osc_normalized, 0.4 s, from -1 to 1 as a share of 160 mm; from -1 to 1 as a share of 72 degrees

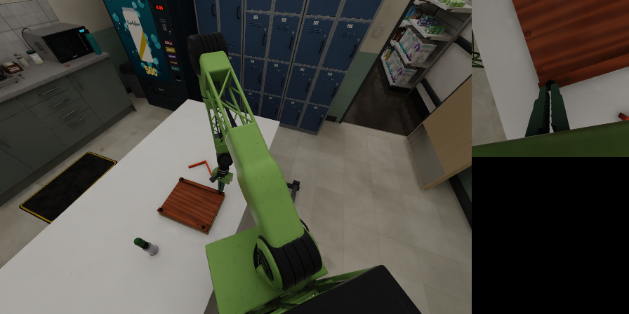R 510 93 61, -27 24 -93, 70 71 -2, 6. Base. Head -19 50. Camera 13 169 964, 61 -21 -77, -33 -94 0

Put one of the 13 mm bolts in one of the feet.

[0.002, 0.004, -0.018, 0.000, 0.000, 0.000, 1.00, 0.000, 0.000, 0.000, 0.000, 0.000]
